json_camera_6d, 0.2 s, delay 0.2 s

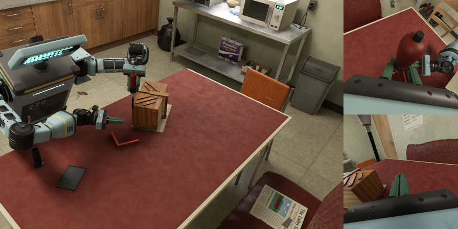R -265 36 1552, 98 11 17, 8 59 -80, 2. L -194 -126 1497, -7 99 -9, -99 -8 -7, 33. Base. Camera 1174, 8 -80 -59
{"right": {"position": [-0.265, 0.036, 1.552], "rotation": [0.187, -0.798, -0.573, 0.076, 0.593, -0.802], "gripper": 0.002}, "left": {"position": [-0.194, -0.126, 1.497], "rotation": [0.078, -0.089, -0.993, -0.995, -0.076, -0.071], "gripper": 0.033}, "base": [0.000, 0.000, 0.000]}

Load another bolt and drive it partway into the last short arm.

{"right": {"position": [-0.266, 0.035, 1.552], "rotation": [0.186, -0.799, -0.572, 0.077, 0.593, -0.802], "gripper": 0.000}, "left": {"position": [-0.241, -0.095, 1.457], "rotation": [0.114, -0.187, -0.976, -0.993, -0.027, -0.111], "gripper": 0.023}, "base": [0.000, 0.000, 0.000]}
